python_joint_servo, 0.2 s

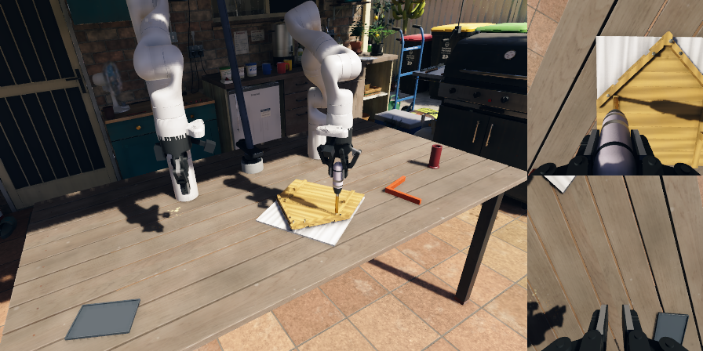R joints -5 14 7 102 -2 65 83, 439 -398 251, 0 0 -100, 94 -33 0, 14. L joints 51 39 35 79 -22 69 46, 522 57 188, 1 1 -100, -86 -50 -2, 32. Camera 1196 -535 641, -80 39 -46, 47 88 -7
right.servo_j([-0.084, 0.242, 0.121, 1.774, -0.031, 1.128, 1.452])
right.gripper.move(0.014)
left.servo_j([0.882, 0.681, 0.609, 1.377, -0.379, 1.198, 0.802])
left.gripper.move(0.032)

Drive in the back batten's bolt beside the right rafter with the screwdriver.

left.servo_j([0.881, 0.684, 0.606, 1.387, -0.383, 1.185, 0.806])
left.gripper.move(0.000)
